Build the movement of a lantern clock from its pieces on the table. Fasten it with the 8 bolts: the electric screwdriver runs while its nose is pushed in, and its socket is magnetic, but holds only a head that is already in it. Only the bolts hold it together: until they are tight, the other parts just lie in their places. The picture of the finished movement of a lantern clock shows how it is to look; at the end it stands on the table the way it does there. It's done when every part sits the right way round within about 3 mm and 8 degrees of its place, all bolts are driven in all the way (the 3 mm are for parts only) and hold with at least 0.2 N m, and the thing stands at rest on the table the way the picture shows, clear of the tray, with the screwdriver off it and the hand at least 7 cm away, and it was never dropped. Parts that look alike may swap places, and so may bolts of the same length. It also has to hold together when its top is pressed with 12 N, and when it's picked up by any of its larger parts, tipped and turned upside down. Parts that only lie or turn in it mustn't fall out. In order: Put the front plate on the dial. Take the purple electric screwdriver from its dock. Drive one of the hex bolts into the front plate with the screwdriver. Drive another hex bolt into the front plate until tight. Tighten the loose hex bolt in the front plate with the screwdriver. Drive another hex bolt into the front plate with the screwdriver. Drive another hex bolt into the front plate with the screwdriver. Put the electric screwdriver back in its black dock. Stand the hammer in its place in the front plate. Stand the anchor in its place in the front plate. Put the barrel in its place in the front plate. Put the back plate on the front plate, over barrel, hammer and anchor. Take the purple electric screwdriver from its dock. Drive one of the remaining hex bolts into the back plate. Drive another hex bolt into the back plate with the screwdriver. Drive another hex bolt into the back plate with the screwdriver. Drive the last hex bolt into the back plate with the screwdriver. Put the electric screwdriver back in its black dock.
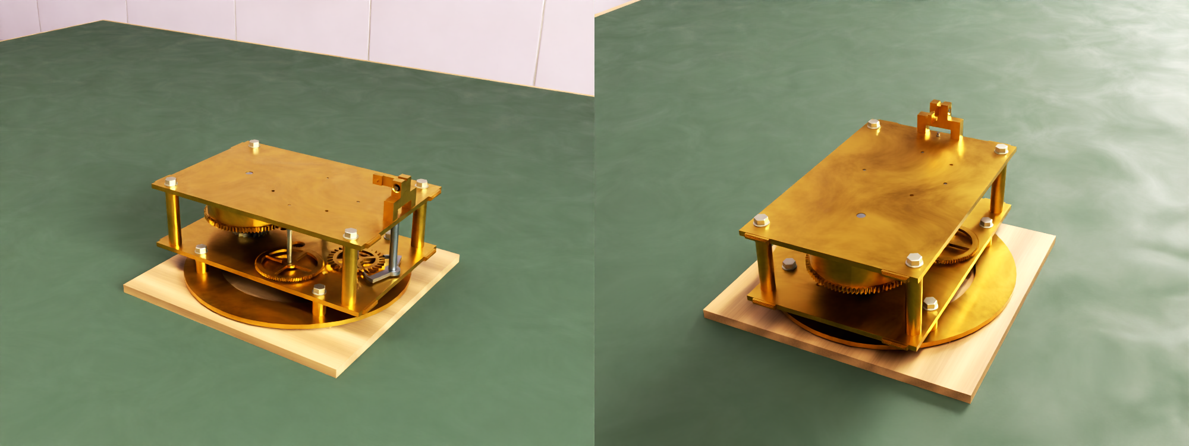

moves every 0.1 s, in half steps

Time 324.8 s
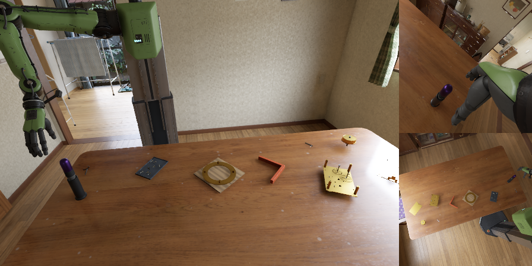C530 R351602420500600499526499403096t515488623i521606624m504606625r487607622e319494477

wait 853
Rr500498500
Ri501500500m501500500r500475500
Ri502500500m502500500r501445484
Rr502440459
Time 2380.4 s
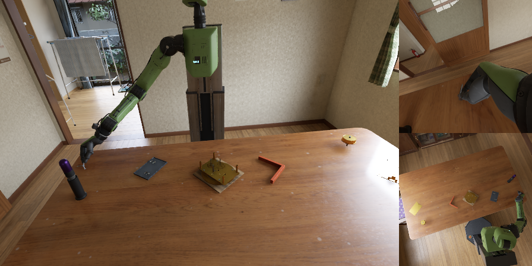C530 R345657464488568428408519533000t516540624i516553625m507545563r490543556e402603558

R501504504484520487500
R501506504480526485500
R501508506480528485500
R501508506480528485500
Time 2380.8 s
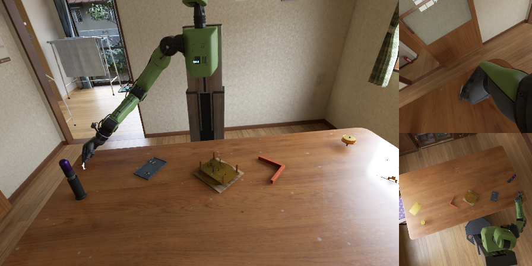C530 R345658465482560422417533544000t516540624i516553625m507545563r490543556e402604557

R503508503482526486500
R501512504487514491500
R500516502
R499514502500498500500
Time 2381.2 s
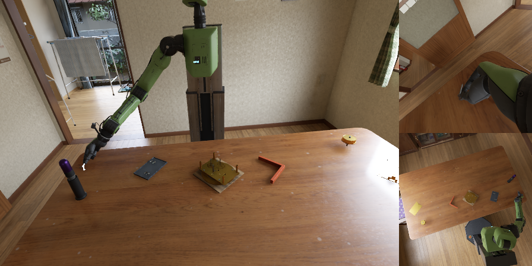C530 R344660466478554419425544550000t516540624i516553625m507545563r490543556e404605557

R500510500
R500506498500498502500
R500504498
R500504500
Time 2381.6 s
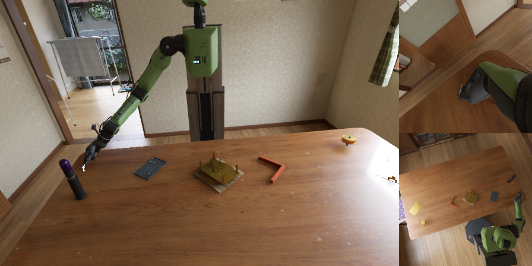C530 R344662465479554419424543549000t516540624i517553625m507545563r490543556e404605556

R500504500500500500500
hold
hold
hold
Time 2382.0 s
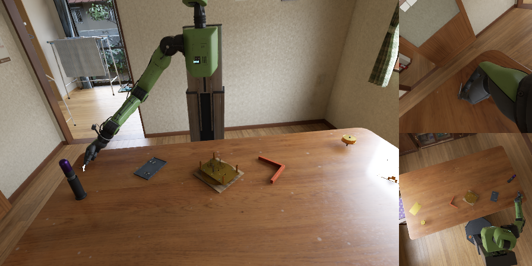C530 R344662466479554419424543549000t516540624i517553625m507545563r490543556e404605556

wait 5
Rt501506498i501494498
Rt500501500i500499500
Rt500499500i500501500
Rt500498500i500502500
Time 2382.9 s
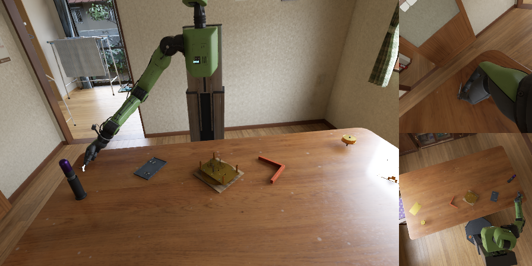C530 R344662466479554419424543549000t515539624i516554625m507545563r490543556e404605556

Rt500497500i499503500
Rt500495500i499507500m500500501r500500501
Rt500493500i499508500m500498504r500499505
Rm500499507
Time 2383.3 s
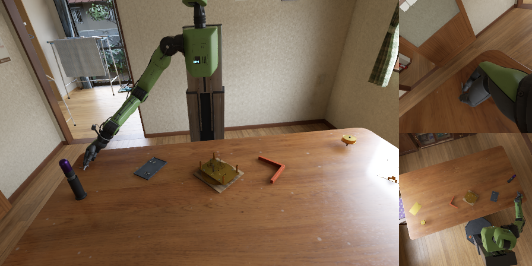C530 R344662466479554419424543549004t515533624i516561625m507544565r490542558e404605556

Rm500500505r500499505
Rm500500503r500499505
Ri500501500m499500502r500499505
Rr500499504
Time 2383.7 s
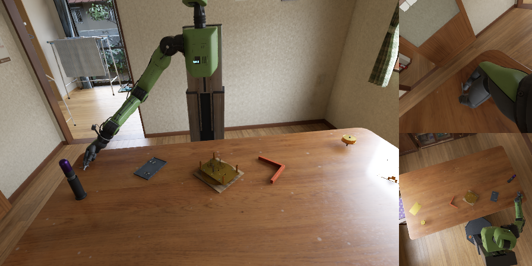C530 R344662465479554419424543549008t515531624i516563625m506543570r490541565e404605556

Rm500500502
Rm500500502
Rm500500502
Rm500500502
Rm500500502
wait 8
R501498504
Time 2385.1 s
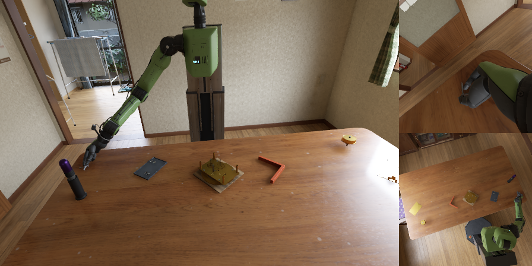C530 R344662466479554419424543549008t515531624i516564625m506543574r490540566e404605556

R501496506
R504494509
R505488511500500502500
R502478510499500502500
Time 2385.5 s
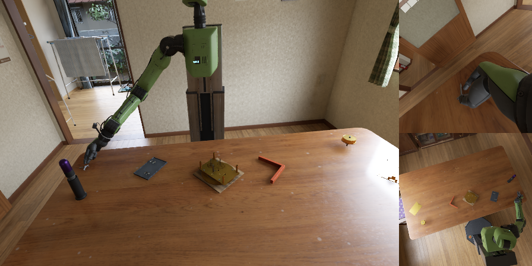C530 R345660468478554419424543549008t515531624i516564625m506543574r490540566e403604559

R502466508499502504500
R502460508499502504500
R502460508497502505500
R503470505
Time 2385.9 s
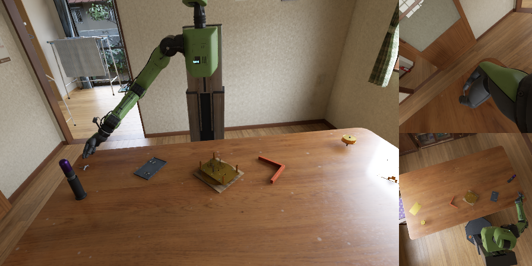C530 R345652469476552418423541549008t515531624i516564625m506543574r490540566e400601563

R503482503499500502500
R502492501500500502500
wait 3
R500500500
hold
hold
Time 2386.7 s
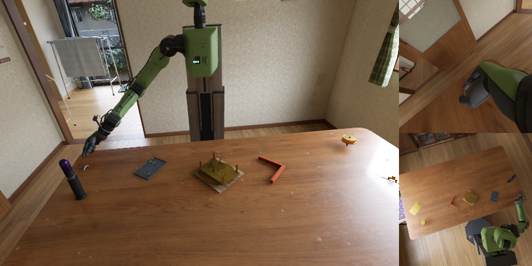C530 R345651469475552418423540549008t515531624i516564625m506543574r490540566e399600565

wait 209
R499500502 B500500497
R494500510500502502500 B500500488
R485500529500506502500 B500500475
R473502548499510502500 B500500463
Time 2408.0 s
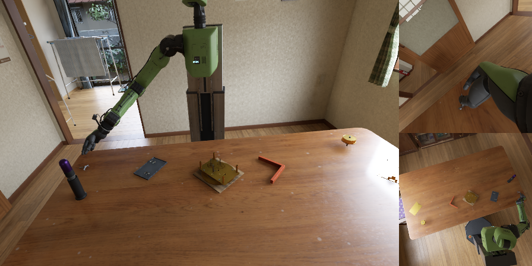C530 R341651477471552420425540553008t515531624i516564625m506543574r490540566e398599570

R468502562499510502500 B500500452
R471502563499510502500 B500500442
R474504552500510502500 B500500434
R477508539505508503500 B500500428
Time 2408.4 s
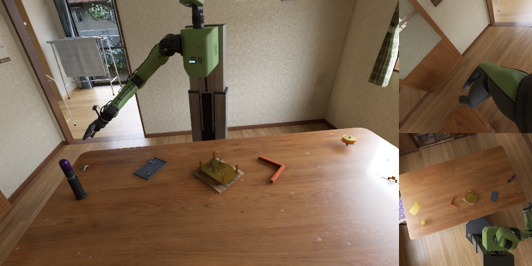C530 R322652517452551429439539569008t515531624i516564625m506543574r490540566e395594594

R481510530507508502500 B500500423
R486508524504506501500 B500500420
R490506519502504501500 B500500419
R495502512502502501500 B500500421
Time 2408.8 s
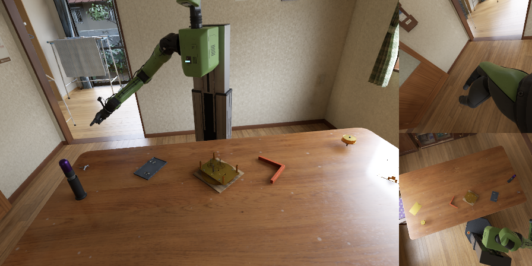C530 R311654566435554446460537584008t515531624i516564625m506543574r490540566e402593618

R500498502 B500500424
R504496491 B500500429
R504494483498498500500 B500500436
R506492474496496501500 B500500444
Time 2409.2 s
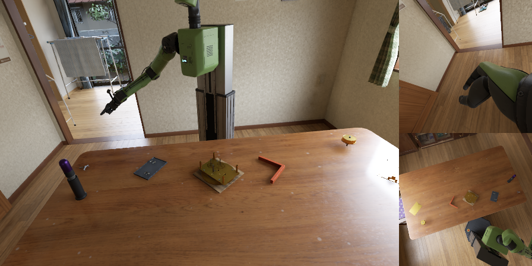C530 R314653605426554460478537590008t515531624i516564625m506543574r490540566e413593638

R506490466495494503500 B500500455
R503488456495492503500 B500500466
R494492444496490501500 B500500478
R487496433500490500500 B501500490
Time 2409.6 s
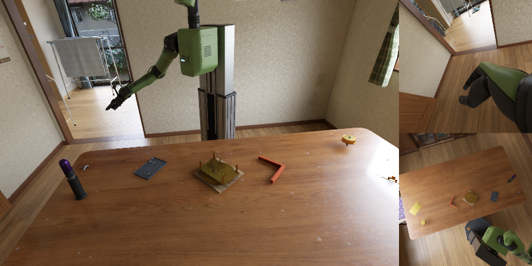C530 R318651616423551462482540590008t515531624i516564625m506543574r490540566e421595646

R485498432500490498500 B508500497
R488498445500492500500 B522500497
R492502469500494500500 B537500494
R493504489 B549500492
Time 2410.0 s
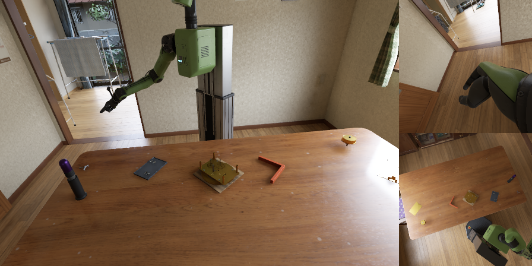C530 R311650603425552458478541589008t515531624i516564625m506543574r490540566e414600635

R497504503500502500500 B555500491
R502502508 B554500490
R503500505 B545500491
R502496501 B531500493
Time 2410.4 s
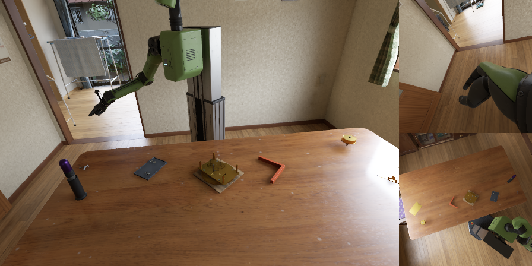C530 R294651594424552461481540590008t515531624i516564625m506543574r490540566e400599623

R501496496500498502500 B515500497
R500496485500496500500 B503500505
R496496470500494500500 B499500517
R491496449500492500500 B499500530
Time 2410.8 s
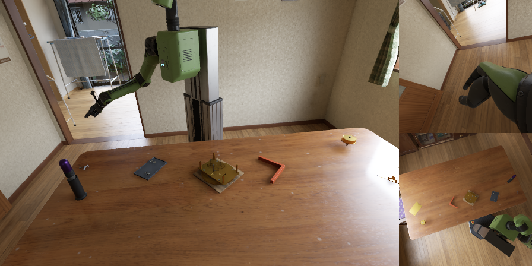C530 R291651586426552458478541589008t515531624i516564625m506543574r490540566e396601618

R486498431500490498500 B500500543
R487500427500488498500 B500500554
R495498431500488498500 B500500562
R501496440498490499500 B500500569
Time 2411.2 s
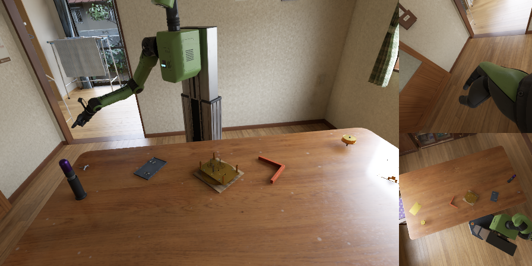C530 R288651544438553442459542581008t515531624i516564625m506543574r490540566e387605596

R504496451498492500500 B500500575
R504500460500492500500 B500500578
R505500470500494500500 B500500580
R506500482 B500500579
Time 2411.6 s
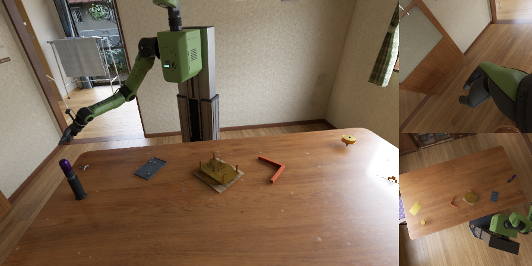C530 R297650493457553427439543566008t515531624i516564625m506543574r490540566e381607569

B500500576
R500500506 B500500571
R492500518500504502500 B500500564
R487500530500506502500 B500500555
